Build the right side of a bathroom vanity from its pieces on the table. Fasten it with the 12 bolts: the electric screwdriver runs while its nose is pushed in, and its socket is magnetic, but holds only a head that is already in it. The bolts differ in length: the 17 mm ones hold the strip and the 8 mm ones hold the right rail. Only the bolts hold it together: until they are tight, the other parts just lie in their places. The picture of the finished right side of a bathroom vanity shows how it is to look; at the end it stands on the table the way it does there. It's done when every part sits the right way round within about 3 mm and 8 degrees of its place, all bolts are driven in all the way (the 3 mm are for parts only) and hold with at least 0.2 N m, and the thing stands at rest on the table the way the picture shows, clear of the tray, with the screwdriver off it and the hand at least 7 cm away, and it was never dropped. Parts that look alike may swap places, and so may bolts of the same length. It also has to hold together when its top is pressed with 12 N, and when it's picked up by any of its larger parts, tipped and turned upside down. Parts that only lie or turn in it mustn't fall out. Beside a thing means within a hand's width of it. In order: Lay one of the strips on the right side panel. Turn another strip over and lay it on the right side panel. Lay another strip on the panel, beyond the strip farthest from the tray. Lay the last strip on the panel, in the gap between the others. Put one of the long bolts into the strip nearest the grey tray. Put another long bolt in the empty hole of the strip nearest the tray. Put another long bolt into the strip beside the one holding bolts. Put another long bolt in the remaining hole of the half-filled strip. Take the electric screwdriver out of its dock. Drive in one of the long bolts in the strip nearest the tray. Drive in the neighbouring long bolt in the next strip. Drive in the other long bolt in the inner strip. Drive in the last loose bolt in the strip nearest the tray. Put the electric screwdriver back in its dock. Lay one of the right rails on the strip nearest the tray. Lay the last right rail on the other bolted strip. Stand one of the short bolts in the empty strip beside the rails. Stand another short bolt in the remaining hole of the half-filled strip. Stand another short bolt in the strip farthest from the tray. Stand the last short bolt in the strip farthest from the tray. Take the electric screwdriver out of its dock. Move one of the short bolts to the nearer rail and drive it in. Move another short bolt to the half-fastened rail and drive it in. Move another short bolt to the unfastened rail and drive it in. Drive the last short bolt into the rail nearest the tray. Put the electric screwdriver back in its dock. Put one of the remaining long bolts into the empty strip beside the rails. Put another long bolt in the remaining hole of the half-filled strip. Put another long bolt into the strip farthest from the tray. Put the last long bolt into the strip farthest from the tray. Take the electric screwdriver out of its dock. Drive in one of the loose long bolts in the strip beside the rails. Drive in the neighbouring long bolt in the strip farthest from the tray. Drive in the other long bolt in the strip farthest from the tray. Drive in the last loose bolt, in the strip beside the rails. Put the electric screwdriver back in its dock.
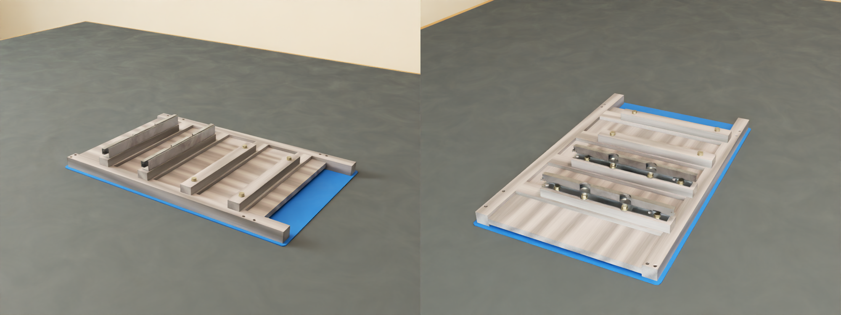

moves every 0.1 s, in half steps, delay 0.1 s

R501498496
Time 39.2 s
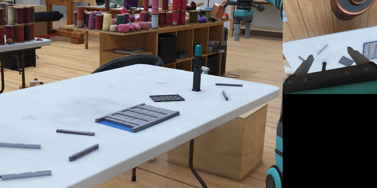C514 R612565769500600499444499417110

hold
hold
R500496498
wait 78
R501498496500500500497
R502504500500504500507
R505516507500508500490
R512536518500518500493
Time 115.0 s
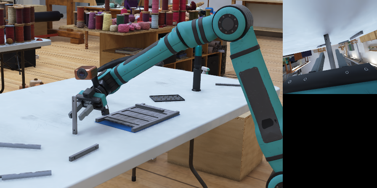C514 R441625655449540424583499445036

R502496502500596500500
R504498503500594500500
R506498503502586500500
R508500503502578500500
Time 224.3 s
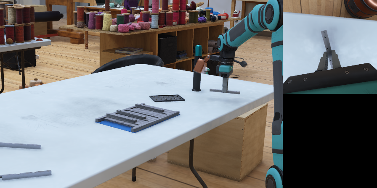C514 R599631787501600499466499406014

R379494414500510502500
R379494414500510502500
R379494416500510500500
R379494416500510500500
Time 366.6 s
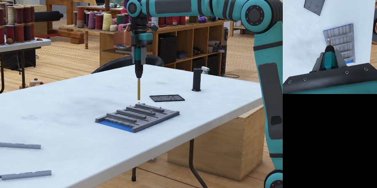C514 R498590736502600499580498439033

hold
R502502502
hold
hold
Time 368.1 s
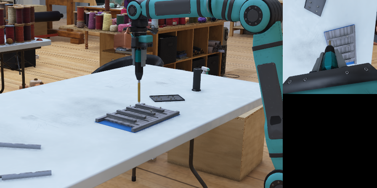C514 R498592738502600499580498439033

R502504498
R502502500
R500504500
hold
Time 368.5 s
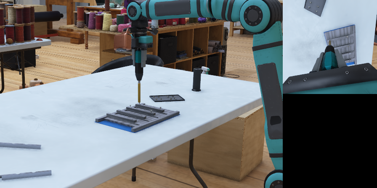C514 R499593738502600499580498439033

R500504498
hold
hold
R502502498
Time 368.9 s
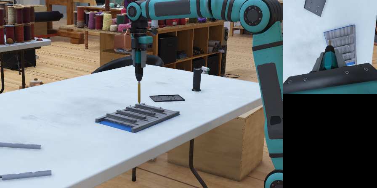C514 R498593738502600499580498439033

R502504498
hold
hold
R500504498
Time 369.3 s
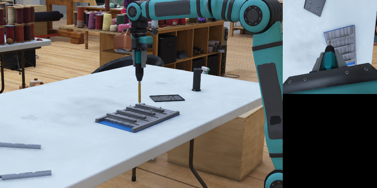C514 R499593738503600499580497439033

hold
hold
hold
hold
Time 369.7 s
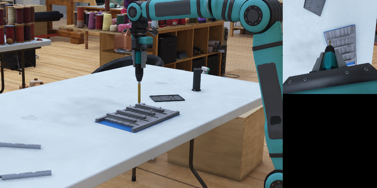C514 R499594738502600499580498439033

hold
R500502498
hold
R500504498
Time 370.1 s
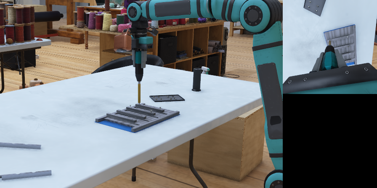C514 R499594738502600499580498439033

hold
hold
hold
R502504498
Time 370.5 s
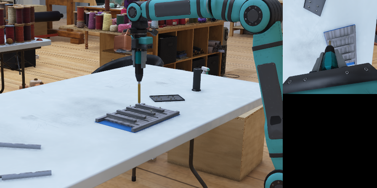C514 R499594738502600499580498439033

hold
hold
hold
R500504498
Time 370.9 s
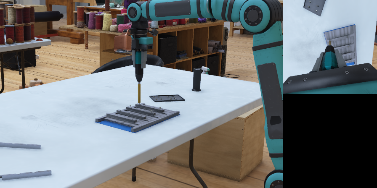C514 R499594738502600499580498439033

hold
hold
hold
hold
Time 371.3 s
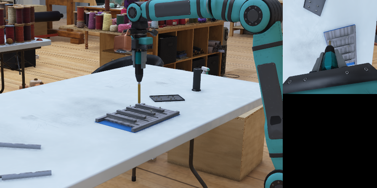C514 R499594738502600499580498439033

R502504498
hold
hold
hold
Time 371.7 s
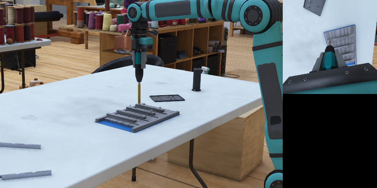C514 R499594738502600499580498440033

hold
R500504498
hold
hold
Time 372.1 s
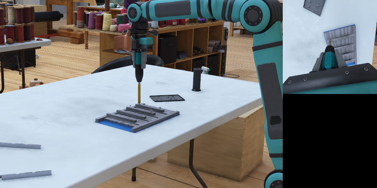C514 R499594738502600499580498439033

hold
R502504498
hold
hold
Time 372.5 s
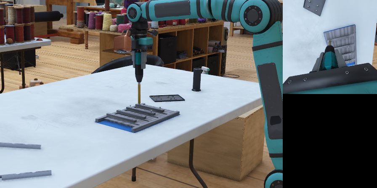C514 R499594738502600499580498440033

hold
R500504498
hold
hold
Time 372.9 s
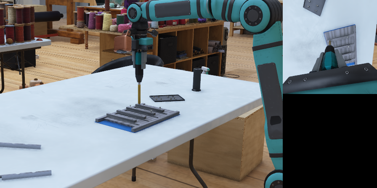C514 R499595738502600499580498439033

hold
R502504498
hold
hold
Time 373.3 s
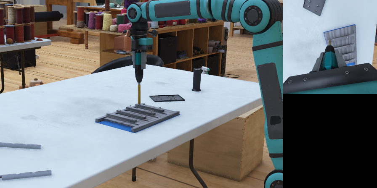C514 R499595738502600499580498440033

R500504498
hold
R500504498
hold
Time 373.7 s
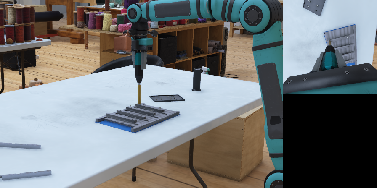C514 R499595738502600499580497439033

R502504498
hold
R502506498
hold
